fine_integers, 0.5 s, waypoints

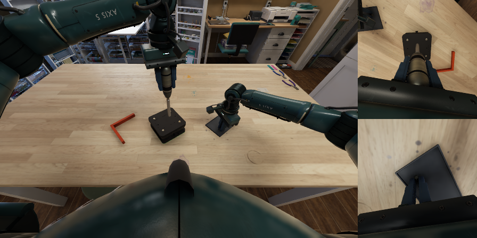R 495 -211 775, 0 0 -100, 94 33 0, 8. L 468 41 1037, 0 -1 -100, -34 94 0, 33. Base. Head 0 48. Camera 108 0 1270, 67 0 -74, 0 -100 0
49452,-21106,77502,-18171,-25625,55,821,46839,4078,103653,5460,-30913,77,3263,0,0,0,17,8391

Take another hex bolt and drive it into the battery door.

49452,-21116,77302,-18141,-25584,-55,26,46841,4078,103731,5461,-30915,80,0,-9,7,3,27,8389
